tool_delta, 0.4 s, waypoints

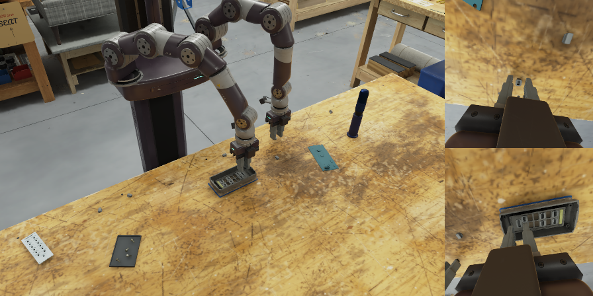R 74 948 1011, 0 100 1, -84 0 -54, 19. L 225 979 1239, 0 100 -1, -85 0 -53, 26. Base. Camera 1767, 0 65 76, 100 0 0

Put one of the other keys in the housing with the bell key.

R500500493500500500500 L500500500 B500500500
